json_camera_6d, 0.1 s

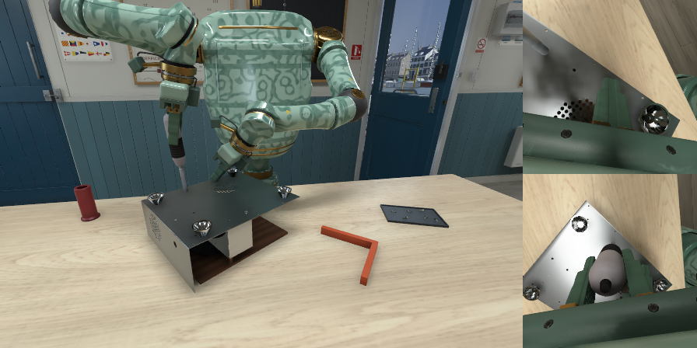R -195 -86 552, -21 87 45, -14 -48 87, 31. L -125 7 679, -59 64 50, 40 -31 86, 0. Base. Camera 364, -1 -94 -35
{"right": {"position": [-0.195, -0.086, 0.552], "rotation": [-0.968, -0.122, -0.220, -0.136, -0.482, 0.865], "gripper": 0.031}, "left": {"position": [-0.125, 0.007, 0.679], "rotation": [-0.701, -0.709, 0.077, 0.403, -0.305, 0.863], "gripper": 0.000}, "base": [0.000, 0.000, 0.000]}

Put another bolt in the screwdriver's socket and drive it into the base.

{"right": {"position": [-0.194, -0.075, 0.545], "rotation": [-0.967, -0.112, -0.229, -0.145, -0.497, 0.855], "gripper": 0.021}, "left": {"position": [-0.123, 0.017, 0.684], "rotation": [-0.711, -0.699, 0.075, 0.408, -0.322, 0.854], "gripper": 0.000}, "base": [0.000, 0.000, 0.000]}
